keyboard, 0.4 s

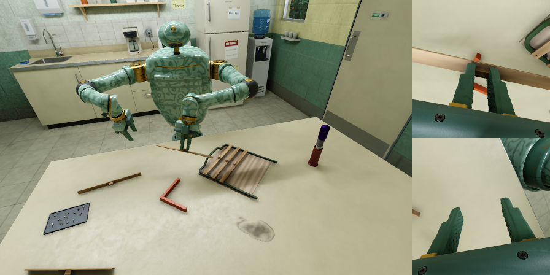R -389 525 838, 15 94 31, 10 -32 94, 50. L -120 556 753, -19 92 -33, 96 11 -25, 17. Base. Camera 692, -2 55 83, 100 3 0

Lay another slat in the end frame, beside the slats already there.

R> a24 r4 w31 k17 q14 j5 L> d91 f11 s7 i8 q23 j1 x6
